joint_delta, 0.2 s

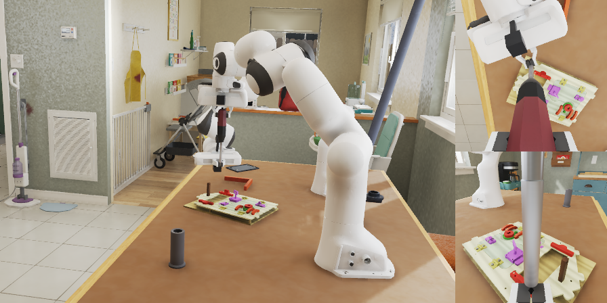R joints -30 41 29 119 55 81 30, 519 -185 129, -34 94 -10, 94 34 0, 1. L joints 12 38 53 77 -29 78 -26, 517 -173 342, 0 -2 -100, -100 0 0, 34. Camera 208 1623 590, 15 -96 -22, -99 -16 4

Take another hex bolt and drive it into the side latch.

R500500500500500500500499 L501499500499499501500466
